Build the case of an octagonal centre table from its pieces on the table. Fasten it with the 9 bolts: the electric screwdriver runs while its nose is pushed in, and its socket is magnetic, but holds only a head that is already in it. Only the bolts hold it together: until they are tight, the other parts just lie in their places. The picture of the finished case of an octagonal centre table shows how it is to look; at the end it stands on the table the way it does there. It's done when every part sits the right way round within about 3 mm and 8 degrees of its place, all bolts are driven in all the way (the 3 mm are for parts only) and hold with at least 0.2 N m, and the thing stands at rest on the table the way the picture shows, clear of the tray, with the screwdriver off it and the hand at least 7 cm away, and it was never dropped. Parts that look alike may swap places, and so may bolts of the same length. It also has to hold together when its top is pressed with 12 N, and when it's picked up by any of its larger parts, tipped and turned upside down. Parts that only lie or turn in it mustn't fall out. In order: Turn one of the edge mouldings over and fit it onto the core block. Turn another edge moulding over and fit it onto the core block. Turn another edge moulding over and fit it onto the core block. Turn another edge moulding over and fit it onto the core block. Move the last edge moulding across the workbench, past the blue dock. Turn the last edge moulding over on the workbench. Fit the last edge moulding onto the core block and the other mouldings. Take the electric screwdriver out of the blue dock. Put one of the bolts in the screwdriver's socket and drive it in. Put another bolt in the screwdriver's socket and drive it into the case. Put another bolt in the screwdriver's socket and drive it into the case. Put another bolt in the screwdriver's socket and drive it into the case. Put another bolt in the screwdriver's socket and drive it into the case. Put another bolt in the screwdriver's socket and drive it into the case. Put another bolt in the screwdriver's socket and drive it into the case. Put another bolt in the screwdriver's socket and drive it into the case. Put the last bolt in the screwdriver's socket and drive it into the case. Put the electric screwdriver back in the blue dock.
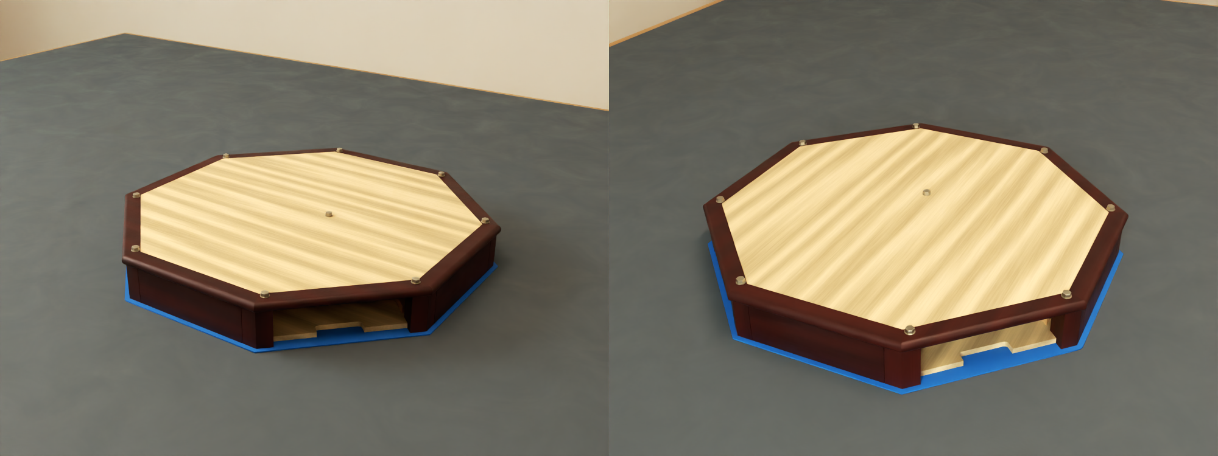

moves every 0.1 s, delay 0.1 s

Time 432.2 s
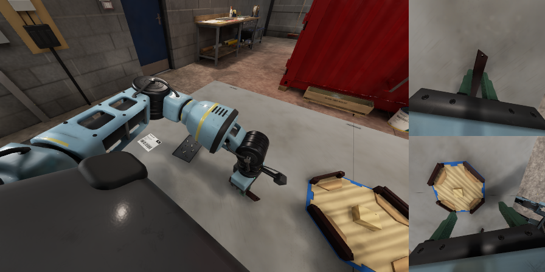C545 R622561253486599510460504408093e626535177 L539621301517598486429503430020e457552339 E538545

R459504530512503517500e501509503 L511454497474497471500
R459506531512504518491 L514451499472496468500
R459510531512504519500 L516453501471497468500
R460513531512503519490 L516459504471497468500
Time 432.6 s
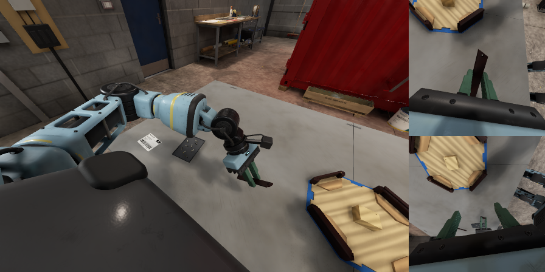C545 R604563267463588528454508412074e627540179 L544600301557569455434505425020e435561338 E538545

R461515530512503519500e501519502 L517470506472497470500
R461517528512503519491 L515482507475498473500
R463519525512503519500 L512492507479499478500
R465520524512503519494 L509498506485499484500
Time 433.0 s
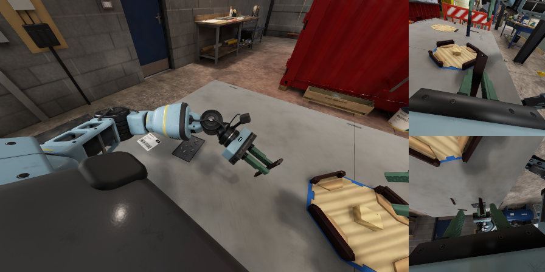C545 R586569279442568544447509416055e627549180 L551588303578519440438502421020e431582330 E538545

R467524524511503519500 L506503503490499490500
R469527523511502520496e496536507 L503503501494500494500
R472530520511502520500 L501502500
R476533517511502519500
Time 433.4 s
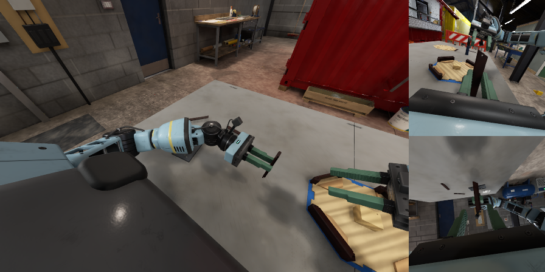C545 R572579289427540555442506419045e624564183 L552588305579500439439499421020e432590326 E538545

R479533515510501518500
R482532514509501517500
R483527513508501514500
R485521511506501511500
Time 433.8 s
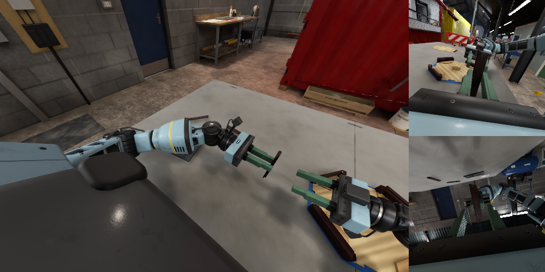C545 R562593296421512560440502420045e616586187 L552588305579500439439500421020e432590326 E538545

R487514509504501508500
R490509508502500504500
R493504507501500502500
R495501504
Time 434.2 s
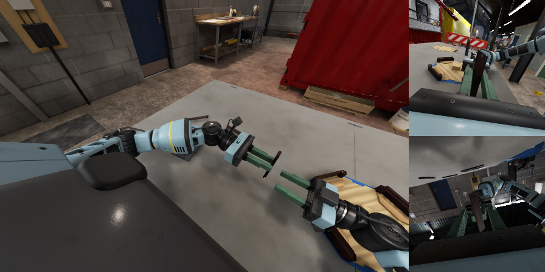C545 R557598300421500561439500421045e610594190 L552588305579500439439500421020e433590326 E538545

hold
R499500500
hold
hold
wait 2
